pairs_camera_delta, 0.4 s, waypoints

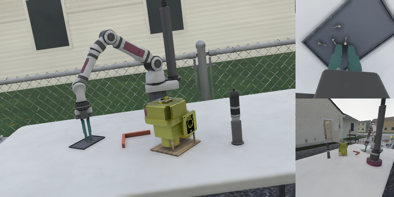R -284 186 1495, 16 98 13, -97 18 -17, 9. Camera 1258, -14 -96 -23

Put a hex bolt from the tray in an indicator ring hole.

position x=+1 y=+1 z=-4 grip=+1
